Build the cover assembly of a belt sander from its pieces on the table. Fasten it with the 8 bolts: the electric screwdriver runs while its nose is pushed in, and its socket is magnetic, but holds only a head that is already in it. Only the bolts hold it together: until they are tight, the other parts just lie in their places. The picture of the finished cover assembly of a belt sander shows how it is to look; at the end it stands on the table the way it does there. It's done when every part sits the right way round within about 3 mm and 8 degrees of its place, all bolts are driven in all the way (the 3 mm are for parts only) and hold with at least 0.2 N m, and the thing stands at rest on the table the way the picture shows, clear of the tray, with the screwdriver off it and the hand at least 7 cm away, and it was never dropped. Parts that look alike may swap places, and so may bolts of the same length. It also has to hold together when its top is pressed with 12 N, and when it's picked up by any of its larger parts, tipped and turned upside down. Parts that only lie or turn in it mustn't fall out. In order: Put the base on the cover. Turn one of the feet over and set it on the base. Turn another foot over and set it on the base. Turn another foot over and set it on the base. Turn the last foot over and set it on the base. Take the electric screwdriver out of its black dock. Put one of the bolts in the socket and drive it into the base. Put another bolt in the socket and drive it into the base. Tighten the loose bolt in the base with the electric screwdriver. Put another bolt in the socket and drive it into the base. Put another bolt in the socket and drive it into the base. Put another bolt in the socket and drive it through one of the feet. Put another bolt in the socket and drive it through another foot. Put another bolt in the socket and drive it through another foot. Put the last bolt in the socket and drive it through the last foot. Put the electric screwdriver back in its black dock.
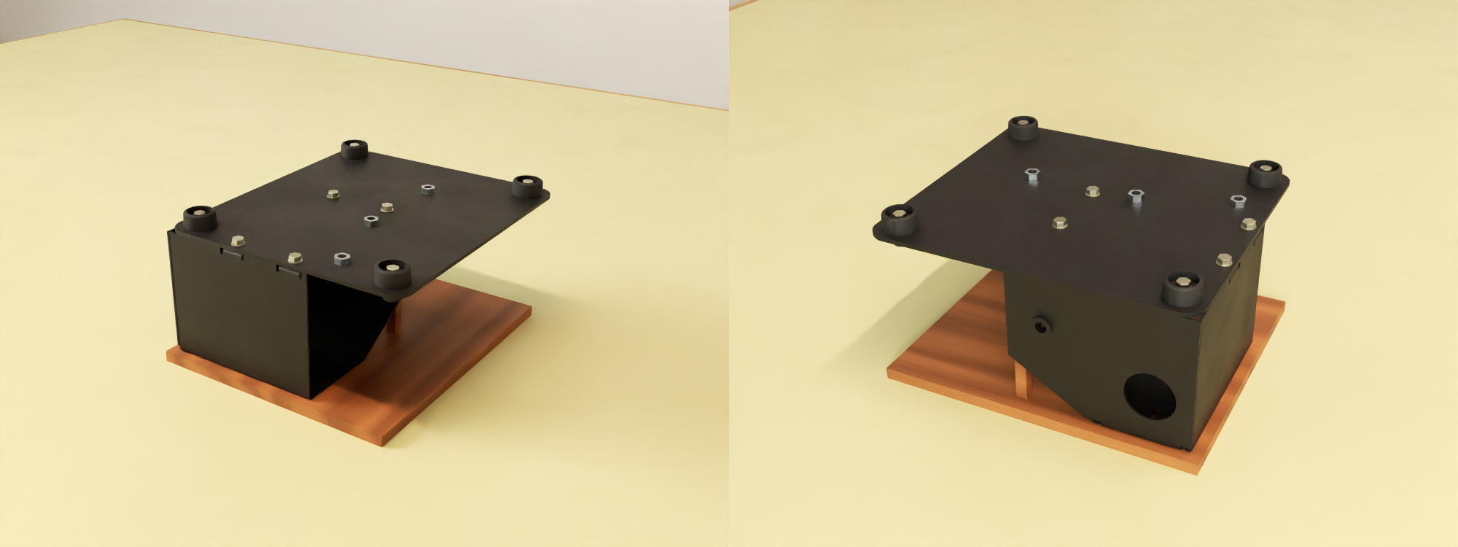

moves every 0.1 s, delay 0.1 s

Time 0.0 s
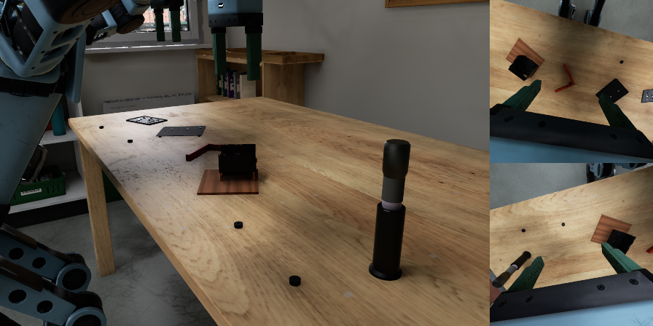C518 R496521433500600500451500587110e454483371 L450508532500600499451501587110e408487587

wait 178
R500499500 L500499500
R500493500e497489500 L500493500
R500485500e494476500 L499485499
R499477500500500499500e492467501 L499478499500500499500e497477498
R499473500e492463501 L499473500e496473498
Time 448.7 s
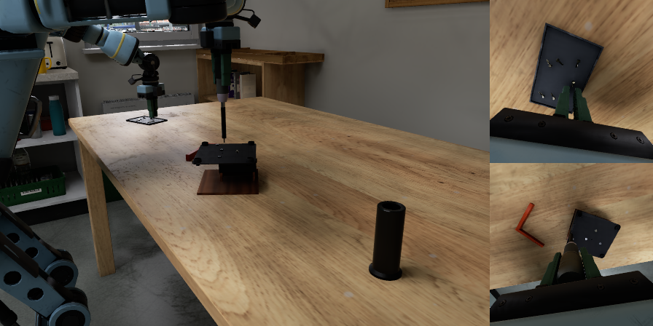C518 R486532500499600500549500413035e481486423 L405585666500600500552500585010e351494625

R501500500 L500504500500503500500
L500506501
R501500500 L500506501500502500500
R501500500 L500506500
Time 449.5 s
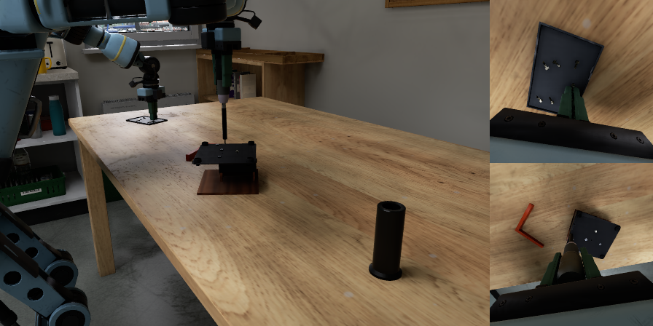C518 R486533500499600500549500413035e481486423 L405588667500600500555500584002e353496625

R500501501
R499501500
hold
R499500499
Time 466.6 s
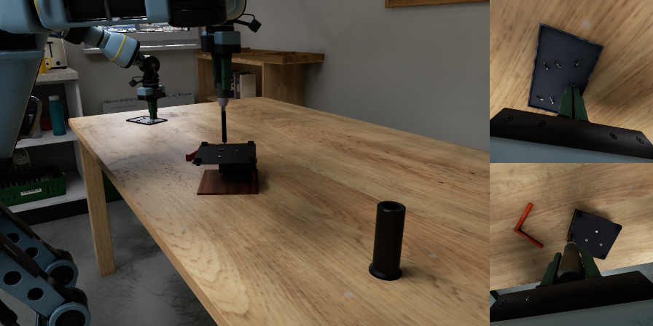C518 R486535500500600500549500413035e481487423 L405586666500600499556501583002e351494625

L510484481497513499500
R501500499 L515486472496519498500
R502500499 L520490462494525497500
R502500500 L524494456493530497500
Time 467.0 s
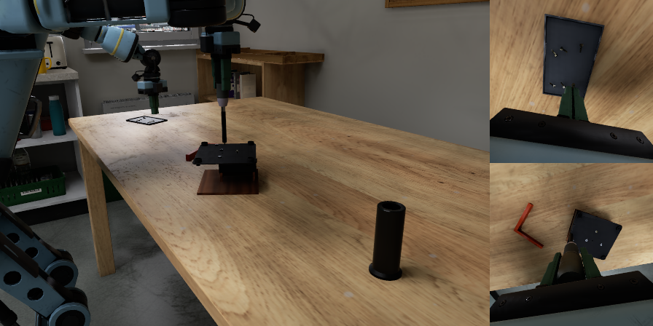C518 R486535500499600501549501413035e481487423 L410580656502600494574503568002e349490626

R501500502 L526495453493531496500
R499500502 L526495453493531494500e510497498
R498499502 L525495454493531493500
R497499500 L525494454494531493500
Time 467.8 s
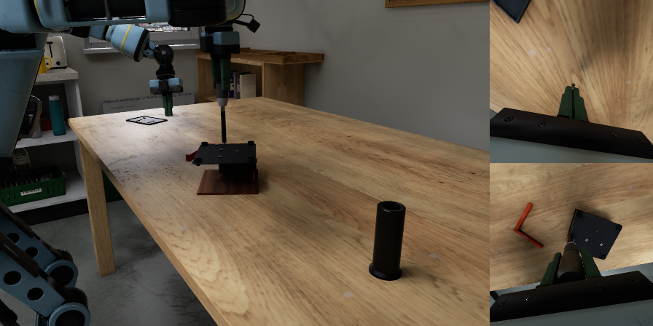C518 R486535500500600500549500413035e481487422 L432575616505596472597489480002e360492623

R503500499 L525494454494530488500
R503500501 L524495453494529487500e519505493
R500500501 L525496453495529486500
R498500501 L525495454495529486500
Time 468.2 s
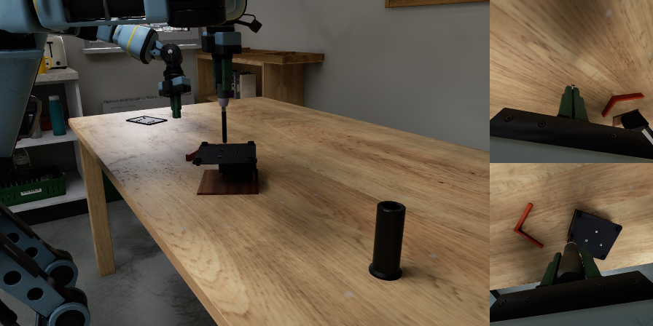C518 R486535500499600500549501413035e481487423 L443572595507592461575469441002e368494620

R498501500 L525495454495528485500
R499502500 L525495455495527484500
R500503500 L525495455496527483500
R500504500 L525494455496527483500
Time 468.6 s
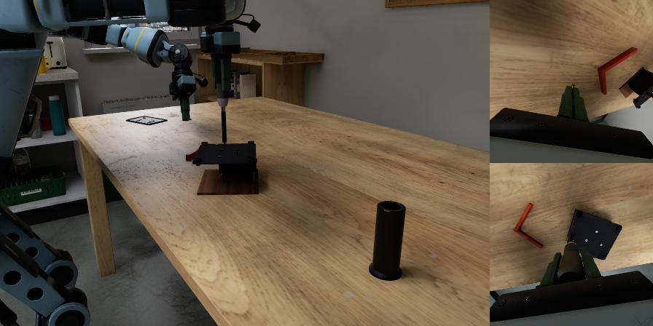C518 R486535500500600500549500413035e481487423 L454570575509587451535451420002e378500614

R500505500 L525494455496526482500
L525494455496526481500
L525494455496526480500e523511480
L525494454496525480500
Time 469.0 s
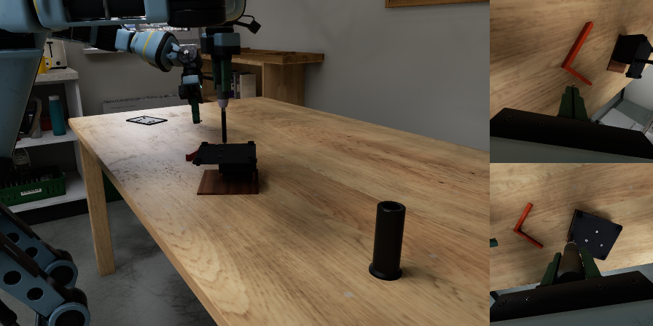C518 R486536500500600500549500413035e481487423 L464568555510581442486443419002e388505606

L525494454496524479500
R500504500 L525494455496523478500
L525494455497523477500
L525494455497522476500
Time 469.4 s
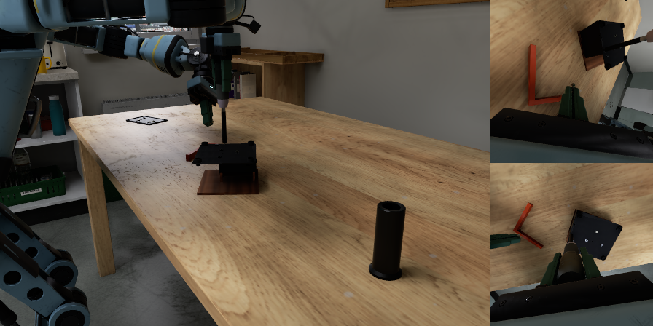C518 R486536500500600500549500413035e481487423 L475565535512573433441451436002e398511594

L526493455497522476500
R500504500 L526494455497521476500
L525495456497519476500
L522497458497517478500
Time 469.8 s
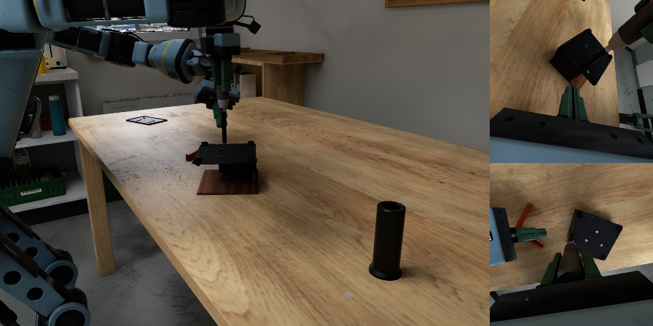C518 R486536500500600500549500413035e481487423 L486562515514565425411475463002e407516577

L518502463498514482500
R500504500 L514506469499510486500
L509510478500505492500
L505511485500502497500
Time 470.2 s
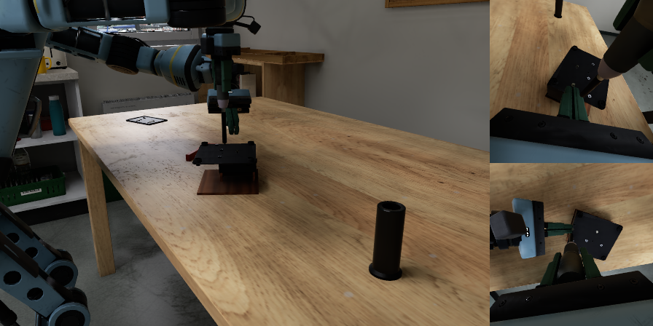C518 R486536500500600500549500413035e481487423 L493564499514559420402498481002e412518560

R500504500 L503510491500500499500
L501508495
L500506498
R500504500 L501503499
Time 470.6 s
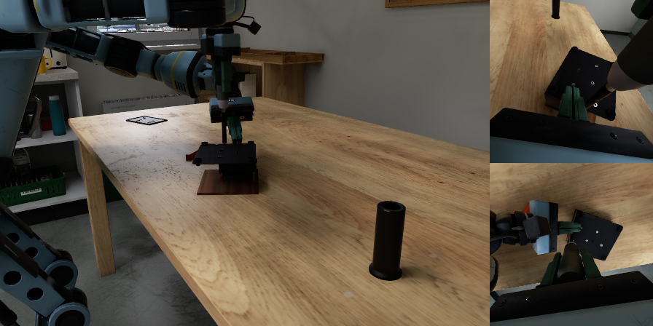C518 R486536500500600500549500413035e481487423 L494568496515559420402500482002e413519556

hold
R500505500 L500502500
hold
hold
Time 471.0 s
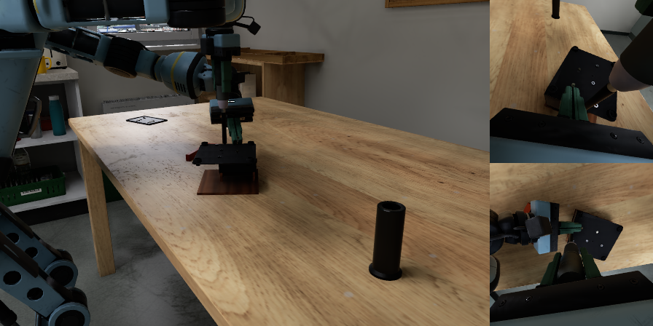C518 R486537500500600500549500413035e481488423 L494568496515558420402500482002e413519556

hold
hold
hold
hold
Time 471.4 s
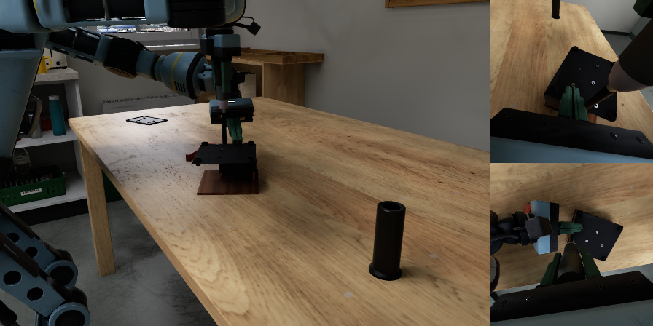C518 R486537500500600500549500413035e481488423 L494568496515558420402500482002e413519556

R500504500
hold
hold
R500505500
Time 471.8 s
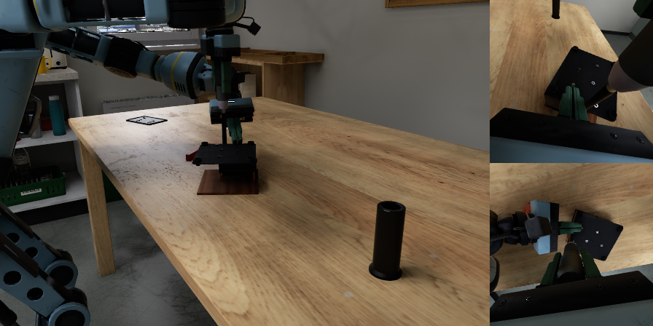C518 R486537500500600500549500413035e481488423 L494568496515558420402500482002e413519556

hold
hold
hold
hold
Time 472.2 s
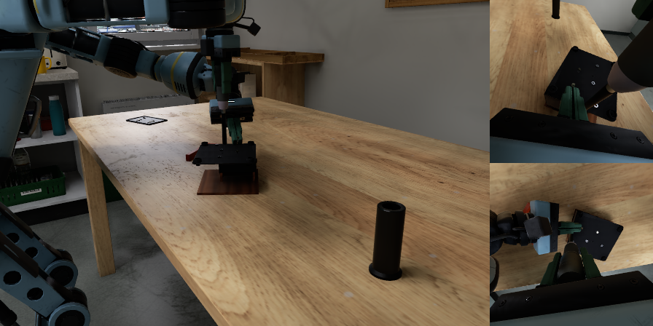C518 R486537500500600500549500413035e481488423 L494568496515558420402500482002e413519556

hold
hold
hold
hold
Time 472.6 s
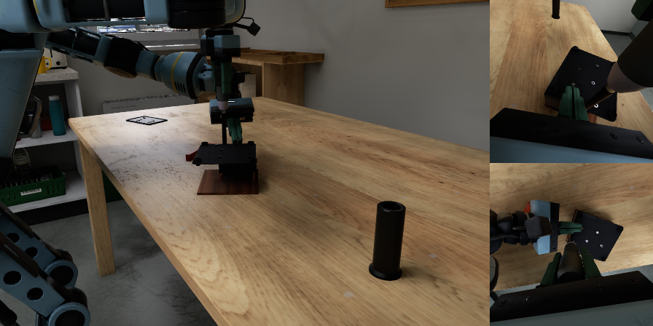C518 R486537500500600500550500413035e481488423 L494568496515558420402500482002e413519556

hold
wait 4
R500502500
R500500500
R500497500
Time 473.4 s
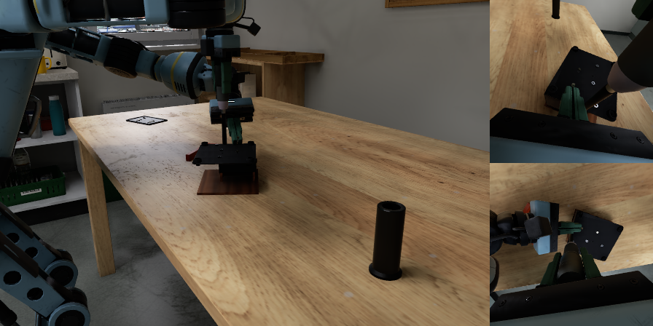C518 R486537500500600500549500413035e481488423 L494568496515558420402500482002e413519556

R500495500
R500494499
R500493499
R502494495
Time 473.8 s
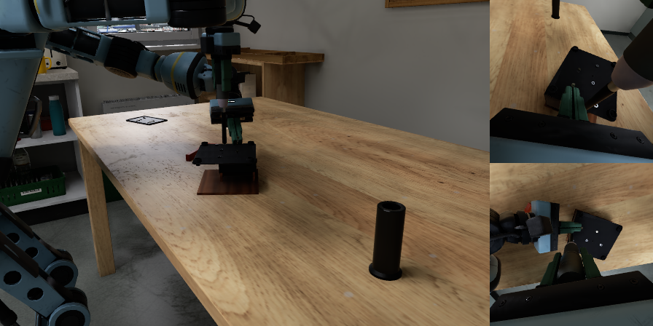C518 R486535500499600500549500413035e481487423 L494568496515558420402500482002e413519556

R505494490
R508495483
R510496476
R512498472
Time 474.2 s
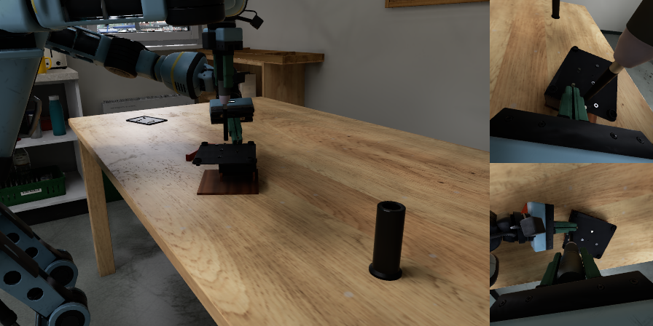C518 R488533494499600500549500413035e480486416 L494568496515558420402500482002e413519556

R513500471
R512501475
R509502481
R505503488
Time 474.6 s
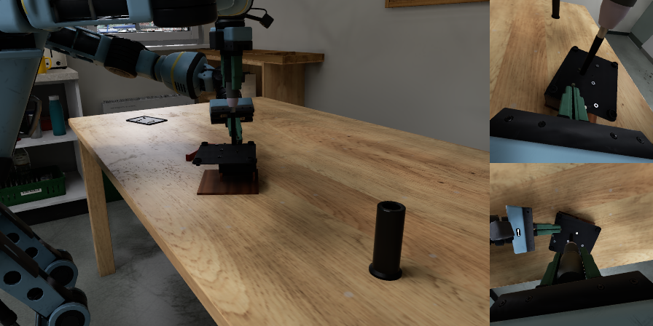C518 R493533482499600500549501413035e477487407 L494568496515559420402500482002e413519556

R502503495
hold
R500500500
hold
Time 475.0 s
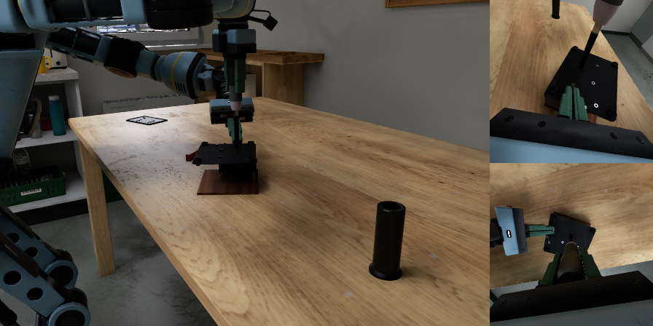C518 R494534480499600500549500413035e477487406 L494568496515558420402500482002e413519556

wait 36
R500500500
hold
R500501499
R501501499
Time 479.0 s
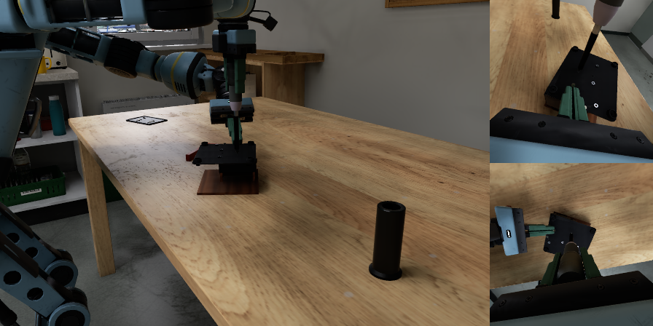C518 R494534480499600500549500413035e477488405 L494568496515558420402500482002e413519556

R501501500
R500501501
R500502500
R500502500
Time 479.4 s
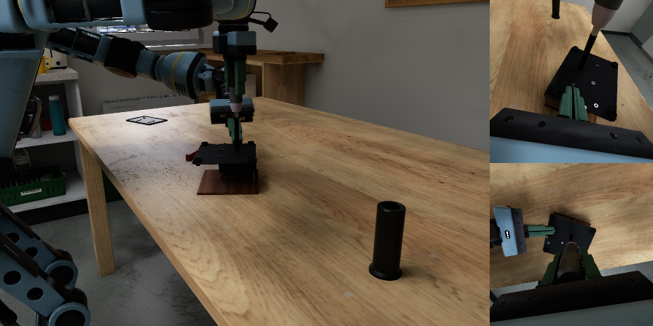C518 R494535480500600500549500413035e477488405 L494568496515558420402500482002e413519556

R500502500
R500504500
hold
R500504500
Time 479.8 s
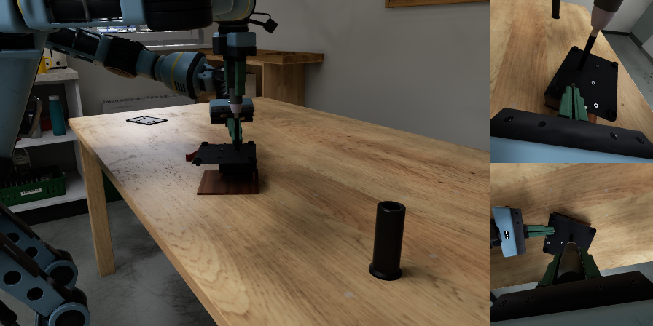C518 R494535480500600500549500413035e477488405 L494568496515558420402500482002e413519556

R500504500
hold
hold
R500503499
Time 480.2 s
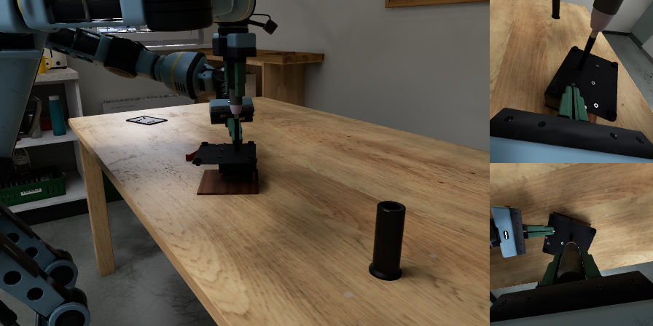C518 R494536480500600500549500413035e477488406 L494568496515558420402500482002e413519556

hold
R500504500
hold
R500504500
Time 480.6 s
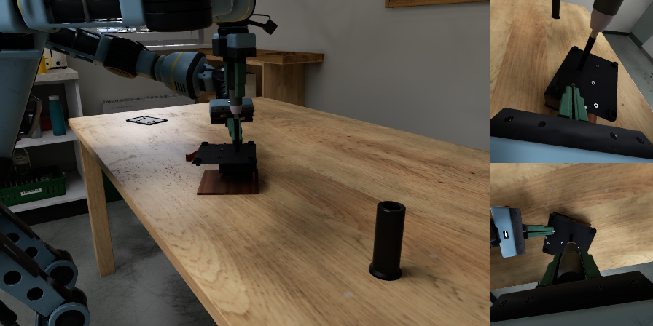C518 R494536480500600500549500413035e477488405 L494568496515558420402500482002e413519556

hold
hold
hold
R500504500
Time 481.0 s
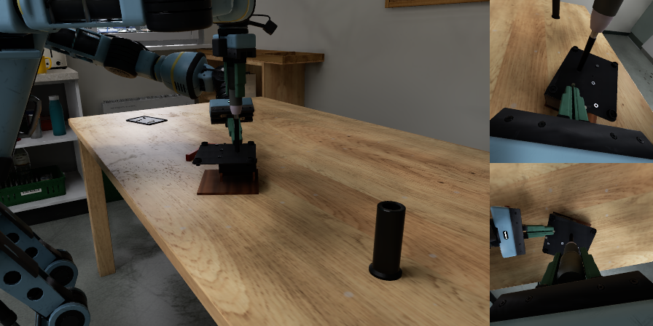C518 R494536480500600500549500413035e477488405 L494568496515558420402500482002e413519556

hold
hold
hold
R501504500
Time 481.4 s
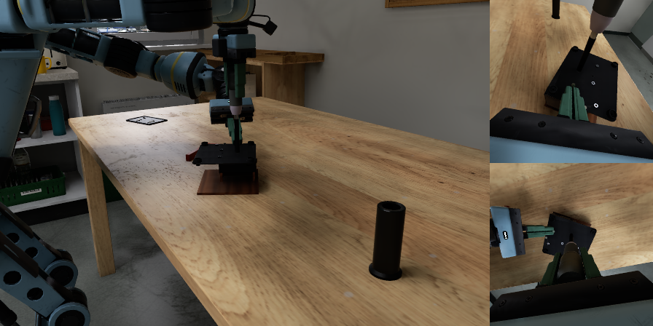C518 R494536480500600500549500413035e477489405 L494568496515558420402500482002e413519556

hold
R500504499
hold
hold
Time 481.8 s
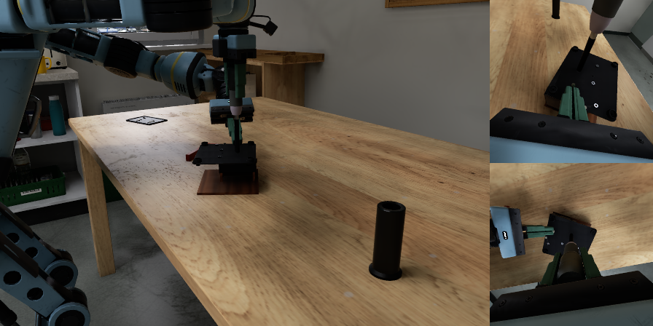C518 R494537480500600500549500413035e477489405 L494568496515558420402500482002e413519556

hold
R500504500
hold
hold
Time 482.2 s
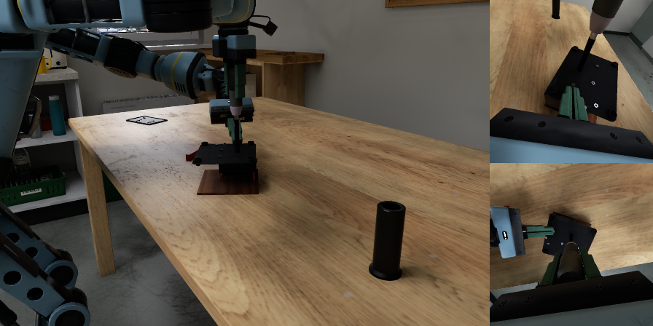C518 R494537480500600500549500413035e477489405 L494568496515558420402500482002e413519556

hold
hold
R500504500
hold
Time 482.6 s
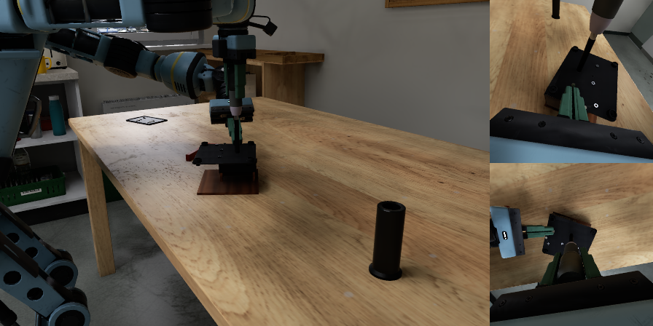C518 R494537480500600500550500413035e477489405 L494568496515558420402500482002e413519556

hold
hold
hold
hold
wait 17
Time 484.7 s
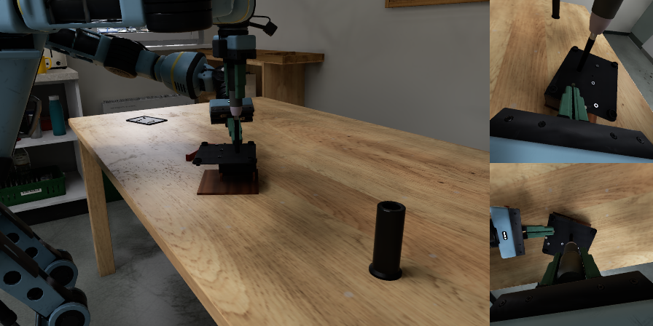C518 R494537480500600500549500413035e477489405 L494568496515558420402500482002e413519556

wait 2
R500502500
R500500500
R500498500
R500495500e500495500
R500494500
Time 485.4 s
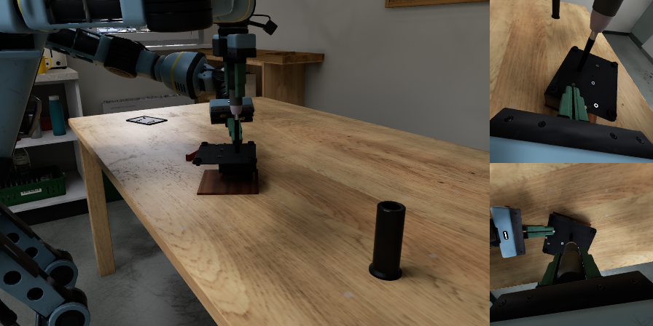C518 R494536480500600500549500413035e477488405 L494568496515558420402500482002e413519556

R500492500
R500490500 L500500501
R500485500 L500497501
R500477500 L500490500
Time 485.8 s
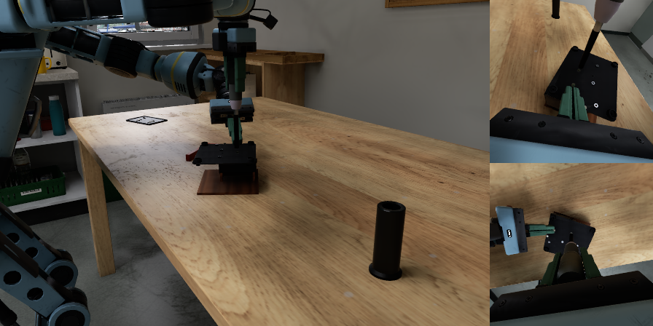C518 R494531480499600500549500413035e477486406 L494567496515559420402499482002e413519556

R500470499 L500483499
R500465500 L500479499497500499500
R500462500 L500477499493500499500
R500463502e500481506 L500477499488500498500
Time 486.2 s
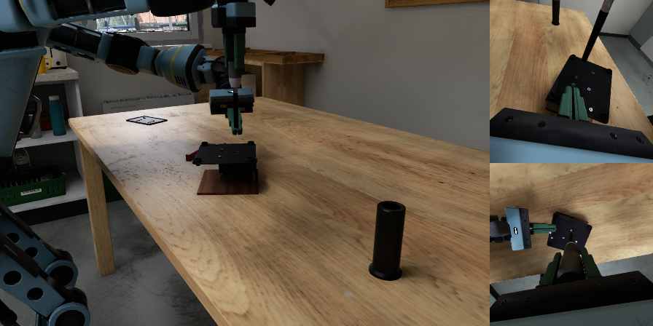C518 R494517480499600500549500413035e477481407 L495558495515555418402500481002e413517561

R500465505e499475508 L500478497483500497500
R500471511 L500480497478500496500
R500479518e501480518 L500481498475500495500
R500489523e501482520 L500485499476500495500
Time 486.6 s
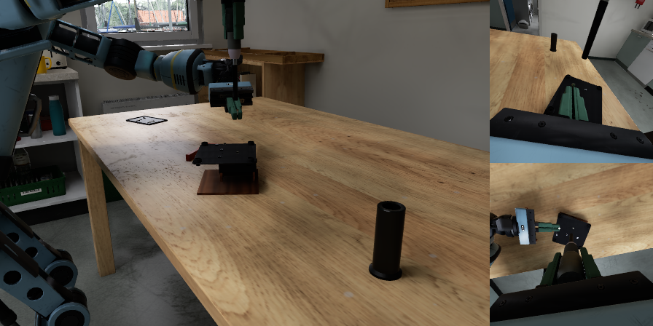C518 R494505485499600500549500413035e477471413 L495549494517526405402500482002e410523560

R501495525 L500486499479500496500e499510487
R500499523 L500489499484500497500
R500501517 L500492499490500498500
R500505510 L499499499495500499500
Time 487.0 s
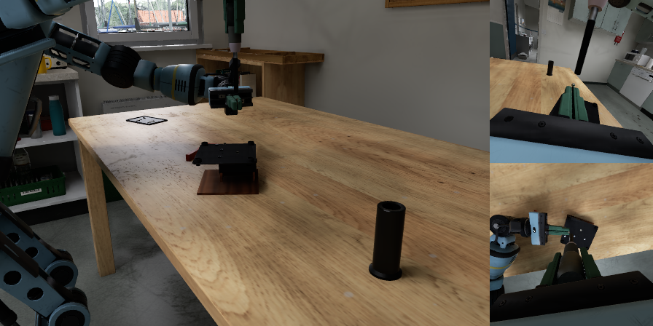C518 R494504494499600500549500413035e478468421 L495544494518502402402500482002e410525555

R501503504 L499499500498500500500
R500501501
L500500500
hold
hold
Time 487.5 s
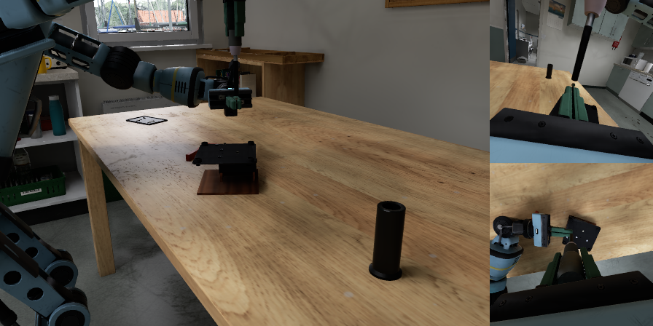C518 R494505495499600500549500413035e478468422 L495544494518500402402499482002e410525555

hold
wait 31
L500500500500500500509
L499499500
L498497500
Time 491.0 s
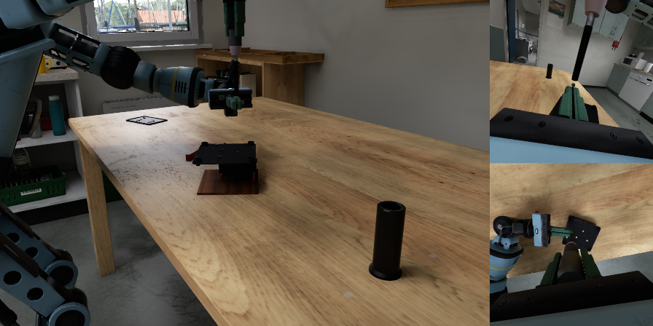C518 R494505495499600500549500413035e478468422 L494544494518500402402499482002e410526555

L498497501
L498497501
L498497500
L499496500500500500509
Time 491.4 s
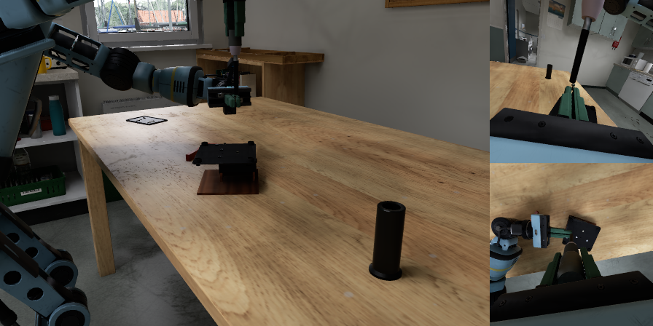C518 R494505495499600500549500413035e478468422 L494543494518500402402499482003e409527558

L500495500
L500494500
L501495500
hold
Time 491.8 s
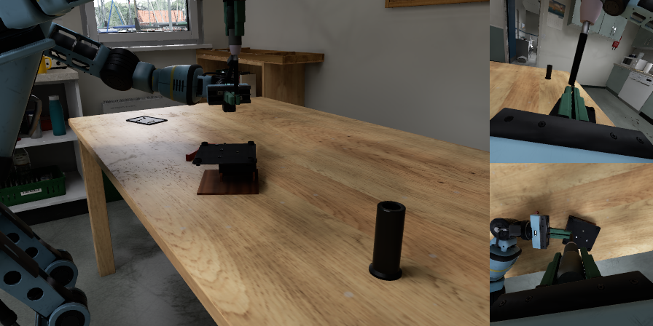C518 R495504495499600500549500413035e478468422 L494541495518500402402499482003e409527558

L502498500
L502497500
L502496500
R500501500 L501495500
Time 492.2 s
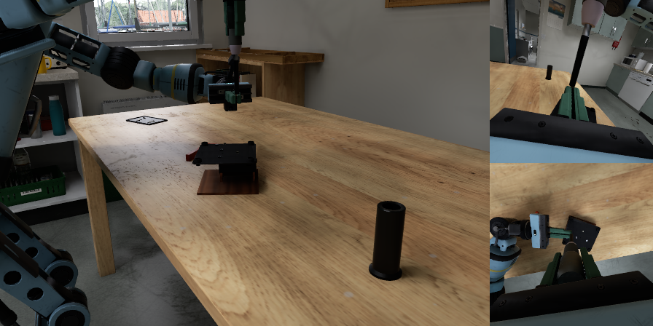C518 R495504495500600500549500413035e478468422 L495540495518501402402499482003e409526558

L500495500
hold
L500497500
hold
